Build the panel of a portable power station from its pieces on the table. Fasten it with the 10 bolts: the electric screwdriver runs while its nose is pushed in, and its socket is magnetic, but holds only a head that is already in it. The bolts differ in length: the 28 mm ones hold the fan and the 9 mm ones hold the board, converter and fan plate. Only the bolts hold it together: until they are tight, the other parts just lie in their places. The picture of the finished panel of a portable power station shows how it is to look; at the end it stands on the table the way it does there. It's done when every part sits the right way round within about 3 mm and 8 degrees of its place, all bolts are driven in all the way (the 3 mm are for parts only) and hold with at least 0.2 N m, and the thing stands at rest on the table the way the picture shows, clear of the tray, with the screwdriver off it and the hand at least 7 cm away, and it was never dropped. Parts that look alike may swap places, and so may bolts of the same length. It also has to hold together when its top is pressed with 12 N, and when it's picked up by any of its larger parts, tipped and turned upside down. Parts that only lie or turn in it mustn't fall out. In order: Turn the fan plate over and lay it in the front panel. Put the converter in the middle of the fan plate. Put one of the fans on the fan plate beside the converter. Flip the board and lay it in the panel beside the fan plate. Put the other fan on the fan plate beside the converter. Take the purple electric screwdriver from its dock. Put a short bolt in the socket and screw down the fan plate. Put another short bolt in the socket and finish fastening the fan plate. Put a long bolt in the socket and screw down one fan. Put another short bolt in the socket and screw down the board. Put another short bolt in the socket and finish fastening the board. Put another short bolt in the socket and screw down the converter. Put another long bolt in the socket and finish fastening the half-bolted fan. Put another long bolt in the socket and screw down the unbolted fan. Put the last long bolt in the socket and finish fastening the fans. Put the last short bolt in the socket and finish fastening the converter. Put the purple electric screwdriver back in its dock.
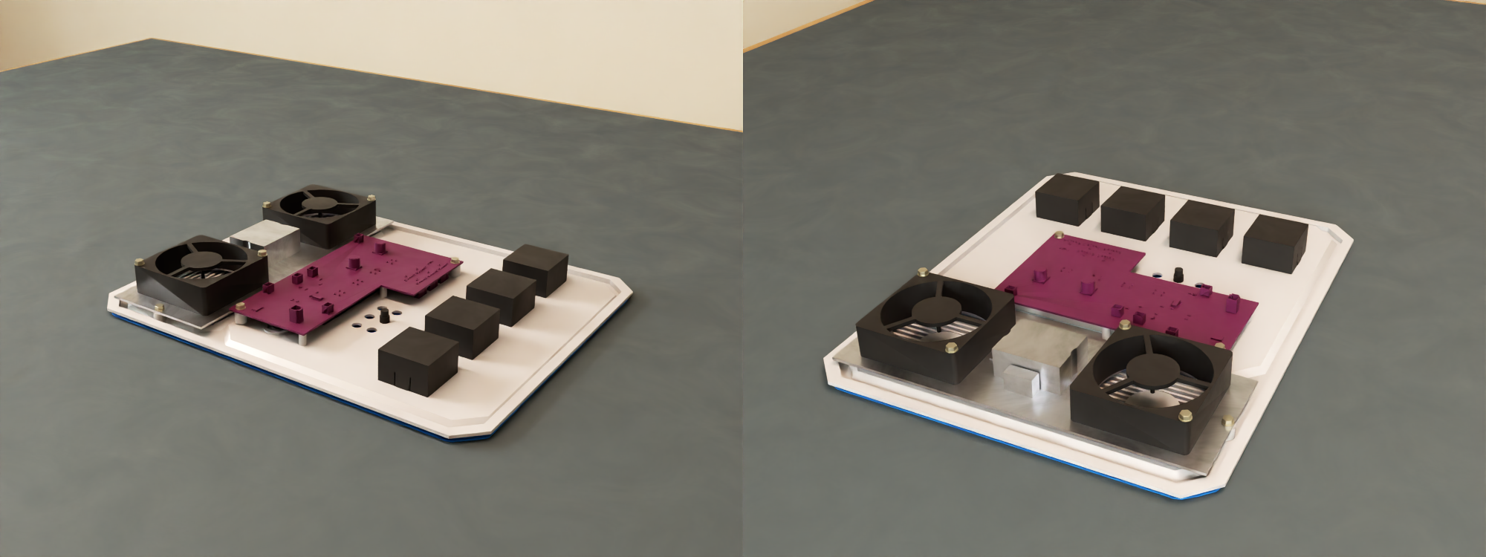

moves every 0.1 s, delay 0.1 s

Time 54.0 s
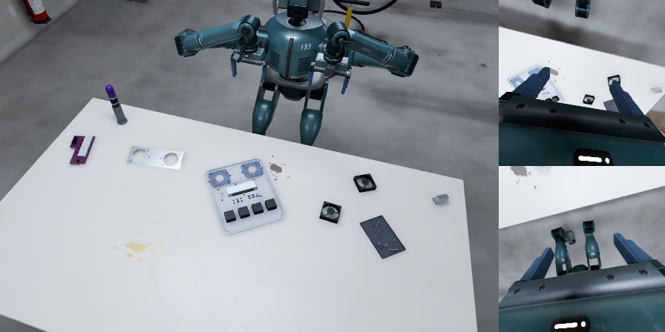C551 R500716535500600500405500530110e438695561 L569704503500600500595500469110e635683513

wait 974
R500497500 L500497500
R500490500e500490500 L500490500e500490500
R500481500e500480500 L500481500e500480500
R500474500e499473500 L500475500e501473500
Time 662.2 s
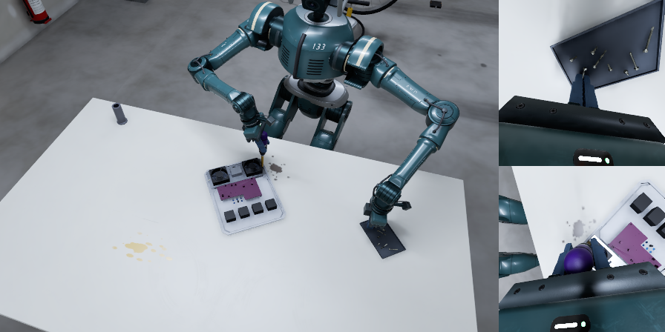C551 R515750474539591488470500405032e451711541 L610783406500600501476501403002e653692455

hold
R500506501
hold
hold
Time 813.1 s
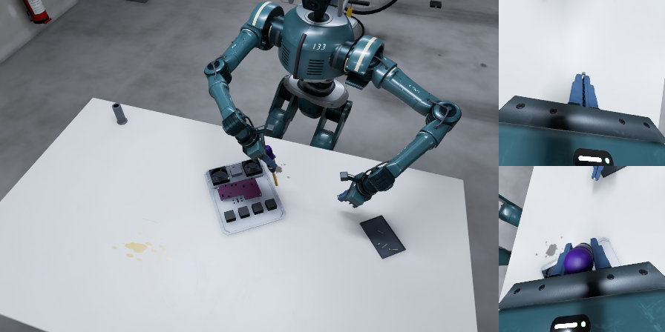C551 R521734442562578495508487401032e470698518 L578763424464589528549492587002e655693457

R510485509491487490500 L453478527510495510500
R510485509491487490500 L458483524509496509500
R510486509491487490500 L466491521507497506500
R511485509490487490500 L475497516504498504500
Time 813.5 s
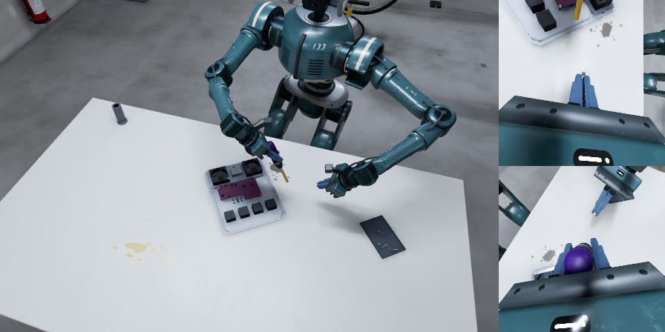C551 R526730445573568500524474407032e471701518 L560757434452579537545486588002e650695453

R510485509490488489500 L486500511
R511487508491489489500 L495500506500500501500
R510490507491490491500 L498497503
R511495505493493493500
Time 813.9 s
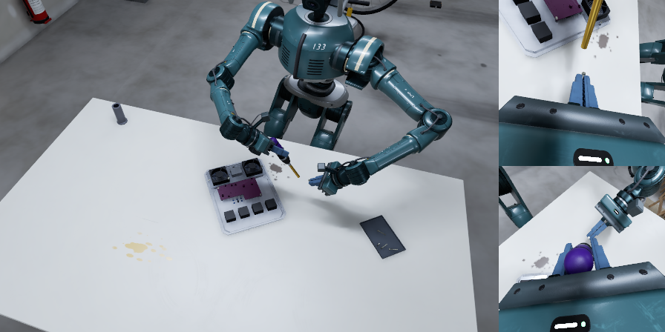C551 R530727447582557504534457416032e472705519 L555759437449577539544484588002e648697452

R511500503495496495500
R509502501
R506501501
hold
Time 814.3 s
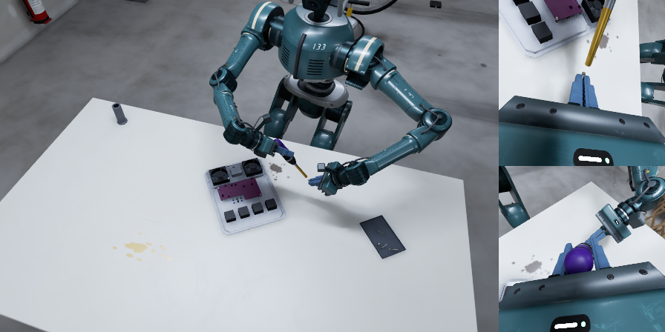C551 R535728447585552506536451421032e475708518 L555759437449577539544484588002e648697452

hold
hold
hold
hold
R500495503
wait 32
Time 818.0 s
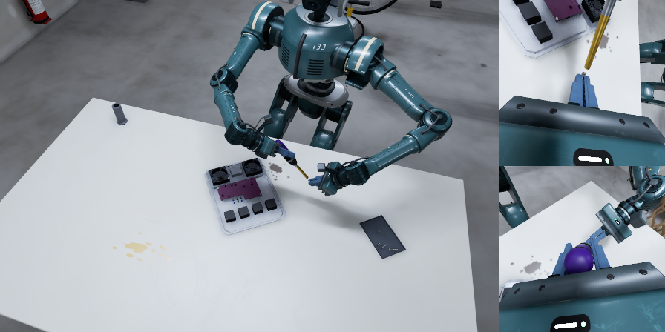C551 R535729447585553506536451421032e475708518 L555759437449577539544484588002e648697452

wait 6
R501496502
R503498500500500501500
R504500500 L500495503
R503500501
R502499502
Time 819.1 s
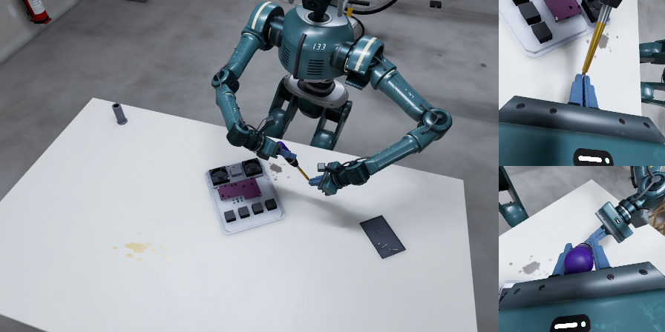C551 R537730446584554506536452420032e477708517 L555759437449577539544484588002e648697452

R501497502
R500497503
R499497503
R499497502
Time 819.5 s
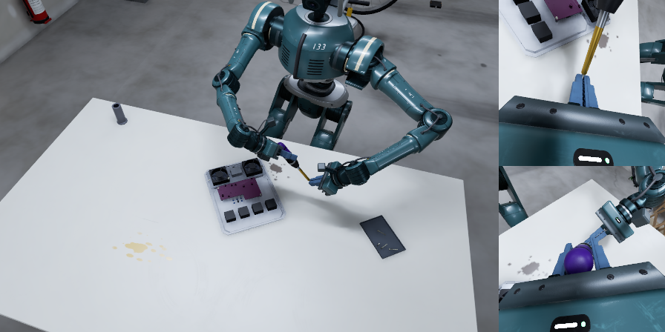C551 R537731446584553506536452420032e477708517 L555759437449577539544484588002e648697452

hold
R501495501499501501500
hold
R501495502
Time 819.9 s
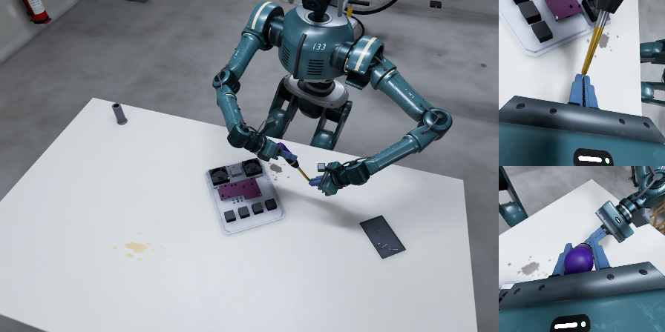C551 R537731446584554506536452420032e478708517 L555759437449577539544484588002e648697452

R501496504
hold
R500497504
R500497503502503499500
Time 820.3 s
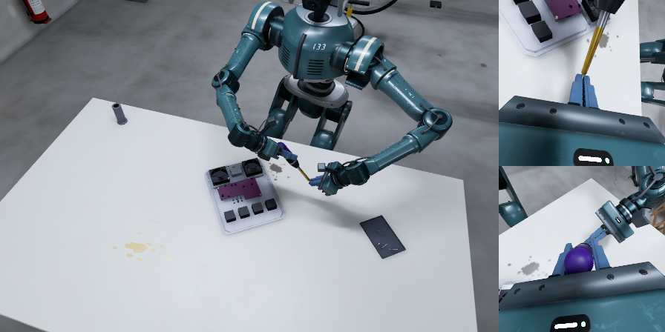C551 R538731446584554505536452420032e477708517 L555759437449577539544484588002e648697452

R500496501506509497500
R500496500513517496500
R501495499518524494500
R501496498521529493500
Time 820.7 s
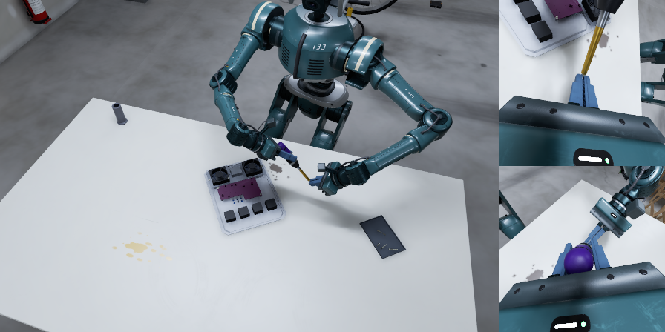C551 R538731445587550498520462410032e475710519 L555759437449577539544484588002e648697452

R500496498522530493500
R499496498522530493500e484510518
R499496498523530493500
R498497498522529493500
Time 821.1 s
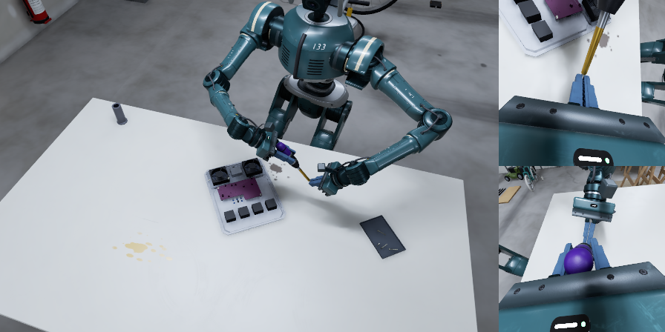C551 R538730444586545477477493403032e467716527 L555759437449577539544484588002e648697452

R498497499520528493500
R498496501511516496500
R499496502500502500500 L499494503
R500496502495495502500
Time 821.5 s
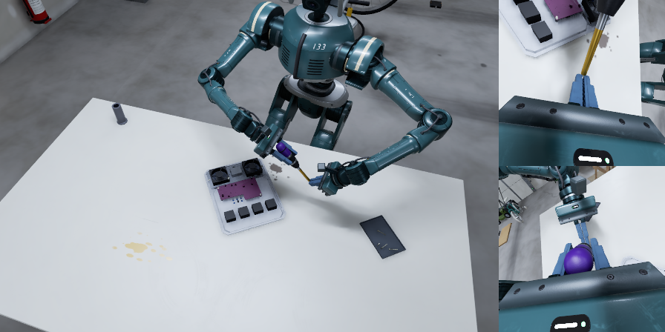C551 R538731443581545462451517415032e462716532 L555759437449577539544484588002e648697452

hold
hold
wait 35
R499496503
R499494504
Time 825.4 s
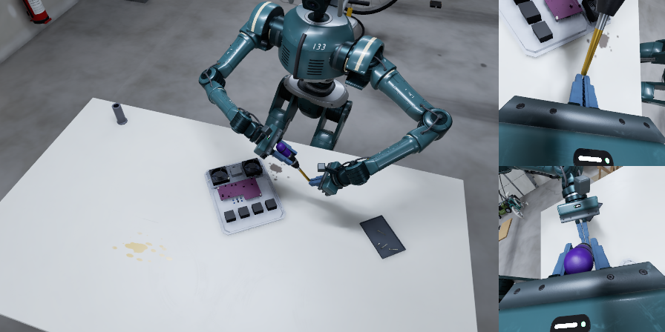C551 R538731443582545464454514412032e463716531 L555759437449577539544484588002e648697452

R498493505499501501500
R499493505
hold
R500496503499500500500
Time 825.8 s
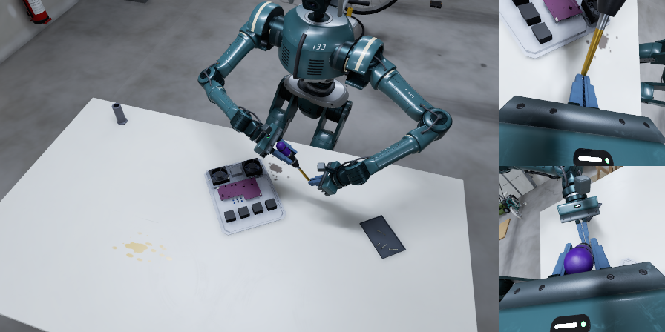C551 R538730443581545463453513413032e462716532 L555758438449576539544484588002e648697452

R499497503
hold
R499495502
R500495502
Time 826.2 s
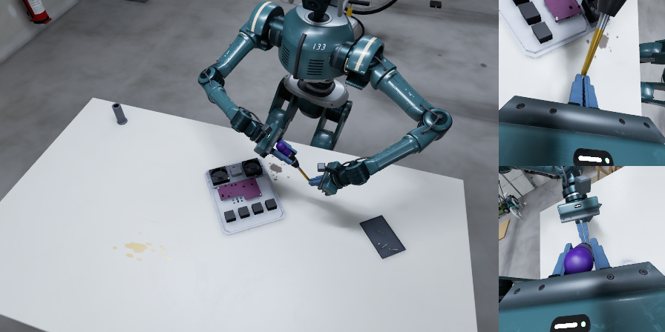C551 R538730443581545463453512412032e462716532 L555759437449577539544484588002e648697452

R501494502
R501495503
R501495504
R500496505
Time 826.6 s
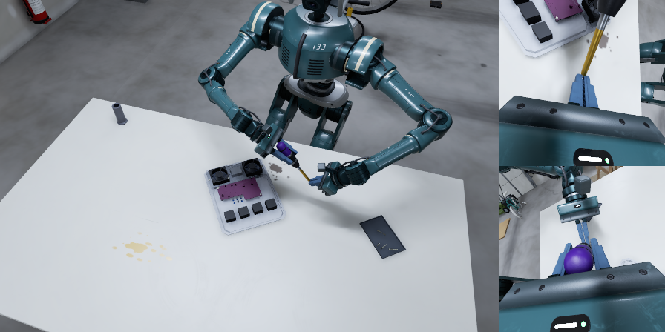C551 R538730443581546463453513412032e462716531 L555759437449577539544484588002e648697452

hold
R499497504497496501500
R500496504493491502500
R501497504487483504500
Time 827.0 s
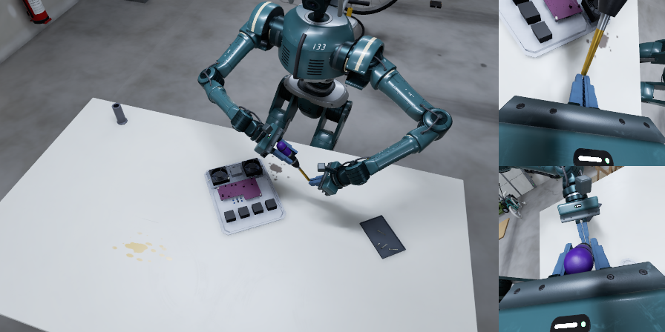C551 R538730444581545463454511412032e462716532 L555759437449577539544484588002e648697452

R501496505481476507500
R501497506478472508500
R500497507477471508500
R499498507476471508500
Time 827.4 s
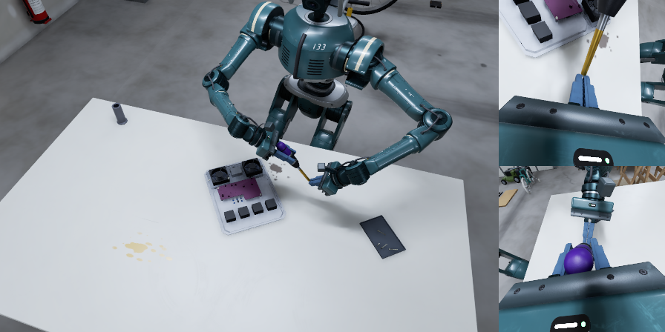C551 R538731445587545479484487402032e467716527 L555759437449577539544484588001e648697452

R499498507476471508500
R499498506477472508500
R498498506479473508500
R498497505487484505500
